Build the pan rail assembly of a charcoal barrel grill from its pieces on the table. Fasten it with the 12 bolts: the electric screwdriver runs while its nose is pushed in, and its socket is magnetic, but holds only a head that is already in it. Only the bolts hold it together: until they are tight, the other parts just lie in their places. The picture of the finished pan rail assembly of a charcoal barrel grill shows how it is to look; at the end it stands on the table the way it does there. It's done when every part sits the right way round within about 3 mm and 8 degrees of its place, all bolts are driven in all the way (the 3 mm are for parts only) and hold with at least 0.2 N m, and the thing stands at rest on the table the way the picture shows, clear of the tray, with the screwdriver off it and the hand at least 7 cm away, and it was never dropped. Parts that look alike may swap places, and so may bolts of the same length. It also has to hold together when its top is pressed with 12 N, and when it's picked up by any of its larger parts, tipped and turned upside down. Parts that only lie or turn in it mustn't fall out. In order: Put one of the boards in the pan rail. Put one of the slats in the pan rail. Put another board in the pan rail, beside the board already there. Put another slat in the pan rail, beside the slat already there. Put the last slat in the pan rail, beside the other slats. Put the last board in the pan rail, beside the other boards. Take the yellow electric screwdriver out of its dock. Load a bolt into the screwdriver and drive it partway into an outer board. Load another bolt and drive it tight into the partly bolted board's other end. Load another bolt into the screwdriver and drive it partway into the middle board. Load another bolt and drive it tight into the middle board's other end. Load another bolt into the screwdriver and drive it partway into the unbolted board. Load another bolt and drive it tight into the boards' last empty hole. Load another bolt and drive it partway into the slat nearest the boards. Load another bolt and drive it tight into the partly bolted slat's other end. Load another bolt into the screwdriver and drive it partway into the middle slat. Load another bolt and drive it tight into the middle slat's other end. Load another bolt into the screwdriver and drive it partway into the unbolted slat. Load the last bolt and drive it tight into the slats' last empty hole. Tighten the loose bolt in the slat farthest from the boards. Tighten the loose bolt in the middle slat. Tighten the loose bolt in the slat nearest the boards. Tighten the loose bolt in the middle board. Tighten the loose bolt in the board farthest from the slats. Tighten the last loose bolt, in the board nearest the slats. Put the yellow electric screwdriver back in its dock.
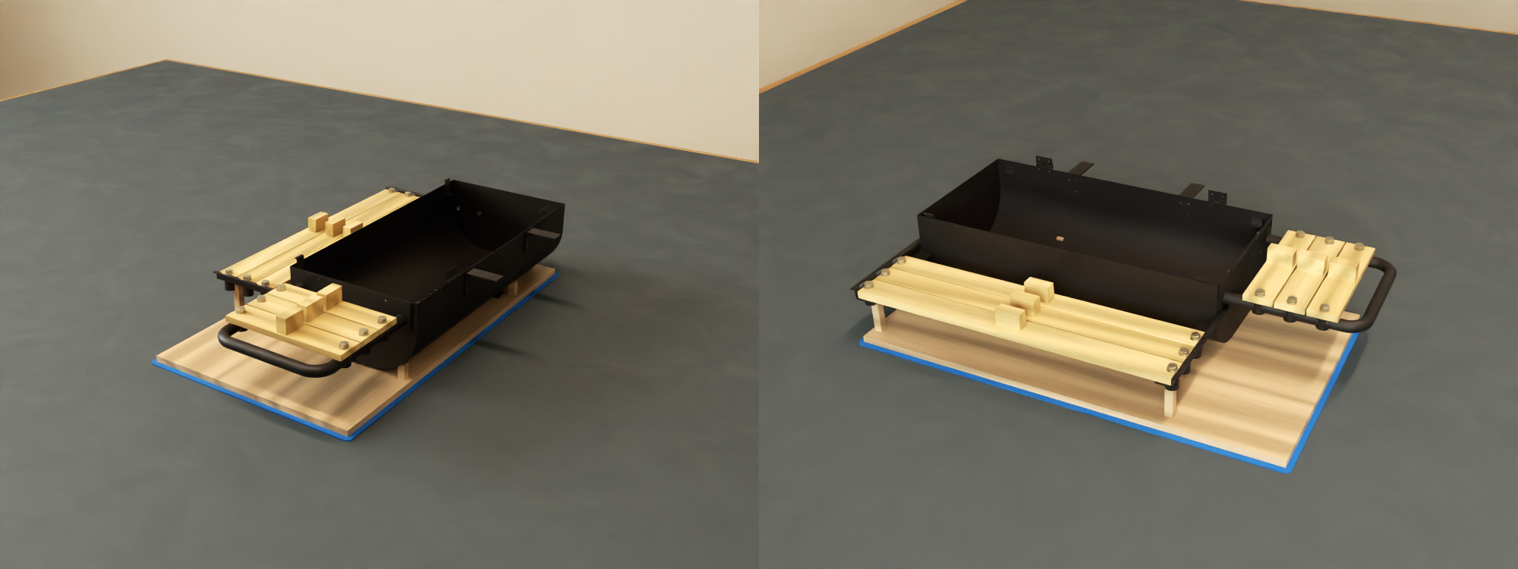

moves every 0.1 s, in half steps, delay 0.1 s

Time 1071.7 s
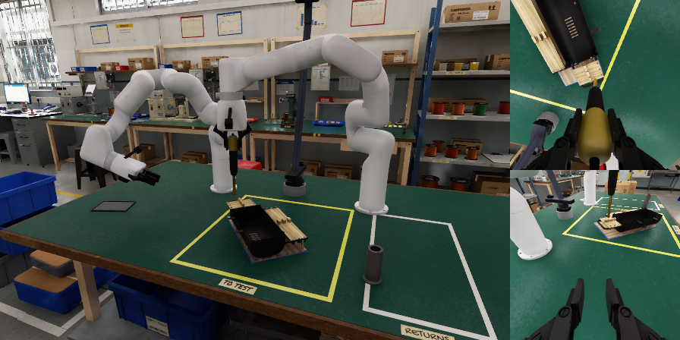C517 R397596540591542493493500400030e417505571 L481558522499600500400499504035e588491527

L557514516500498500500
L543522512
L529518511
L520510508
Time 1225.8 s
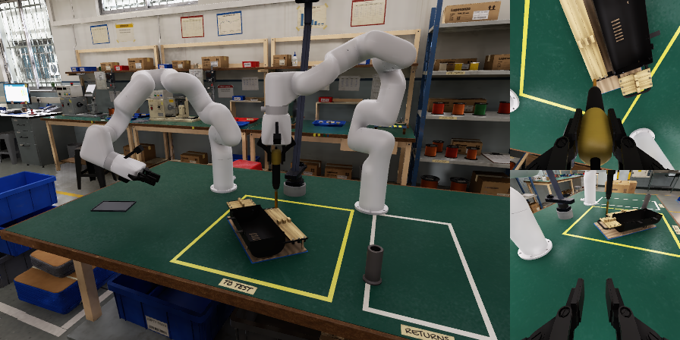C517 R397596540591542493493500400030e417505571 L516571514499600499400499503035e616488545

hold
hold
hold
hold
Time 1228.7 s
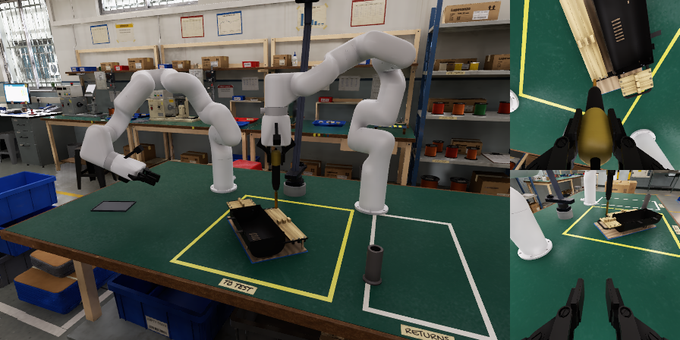C517 R397596540591542493493500400030e417505571 L515572514500600499400500503035e616488545

hold
L503506501
L503496501
L497484499
L488474496
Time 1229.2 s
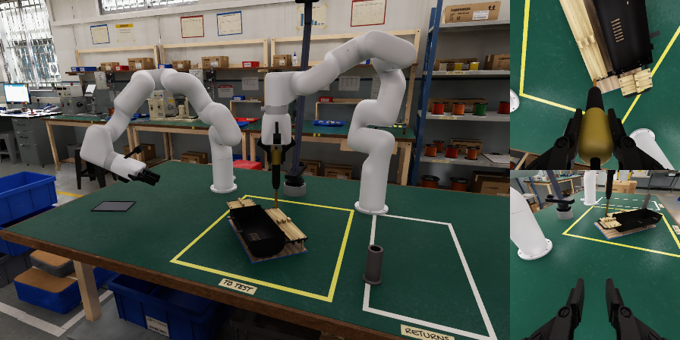C517 R397596540591542493493500400030e417505571 L515570514500600499400500503035e616488545

L471468491
L459478487
L462494488
L471498491
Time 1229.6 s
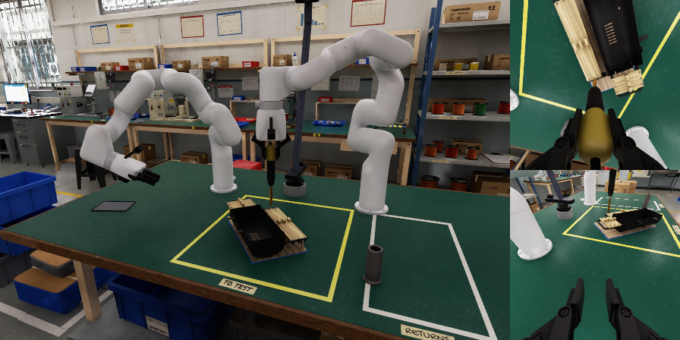C517 R397596540591542493493500400030e417505571 L509567513500600500400500503035e611488541

L485496493
hold
L497496499
hold
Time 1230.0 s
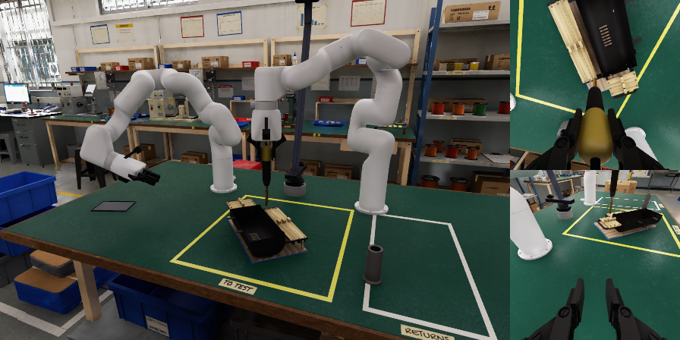C517 R397596540591542493493500400030e417505571 L507567512499600500400499503035e609488540

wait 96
L500500500
L500506500
L500512500
L500512500
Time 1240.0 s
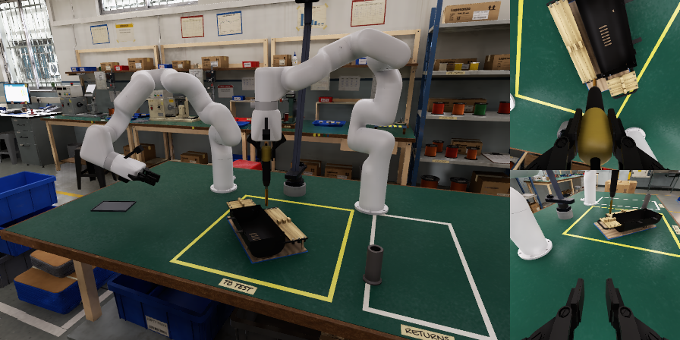C517 R397596540591542493493500400030e417505571 L507568512499600500400499503035e609488540

L500508500
L500504500
L500504500
hold
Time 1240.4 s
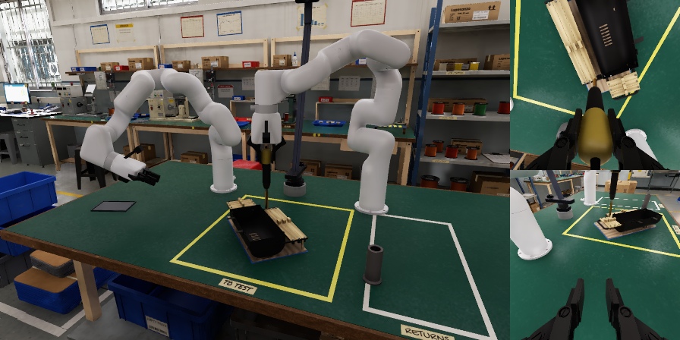C517 R397596540591542493493500400030e417505571 L507570511499600499400499503035e609488540

L502502499
hold
hold
L500502500
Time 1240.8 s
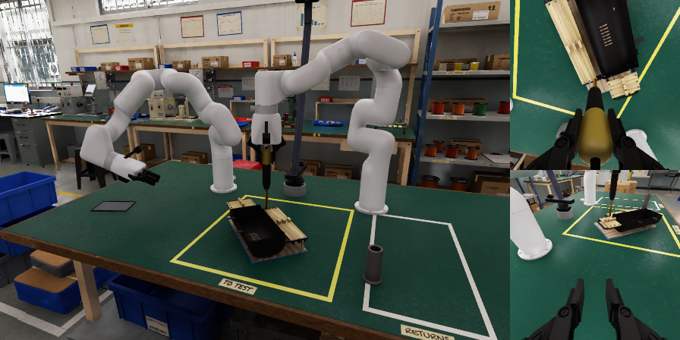C517 R397596540591542493493500400030e417505571 L507570511499600500400499503035e609488540

hold
hold
hold
hold
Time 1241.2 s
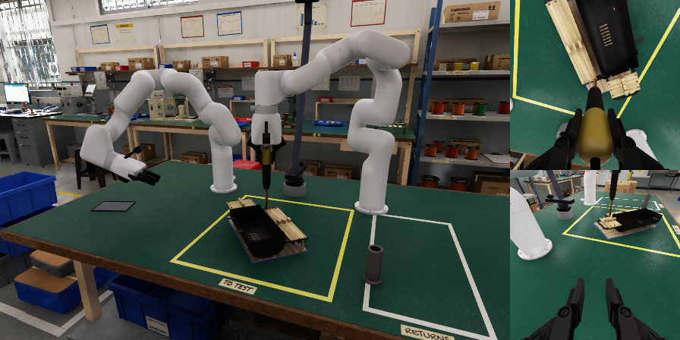C517 R397596540591542493493500400030e417505571 L507570511499600500400499503035e609488540

hold
hold
hold
hold
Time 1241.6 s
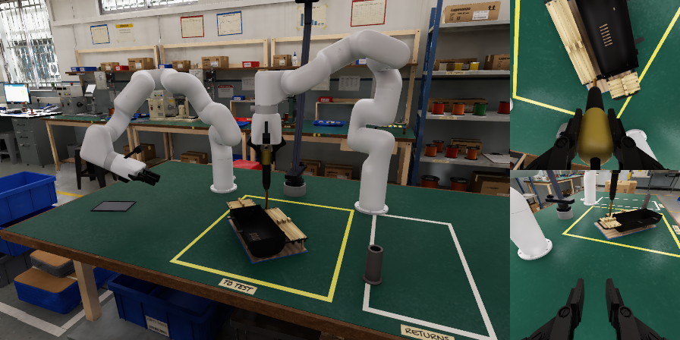C517 R397596540591542493493500400030e417505571 L507570511499600500400499503035e609488540

hold
hold
hold
hold
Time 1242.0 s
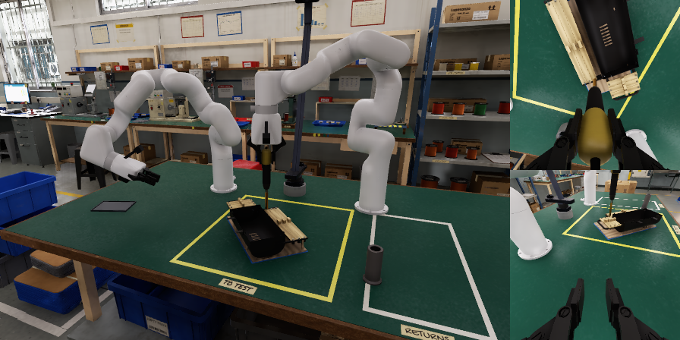C517 R397596540591542493493500400030e417505571 L507570511499600500400499503035e609488540

hold
hold
hold
hold
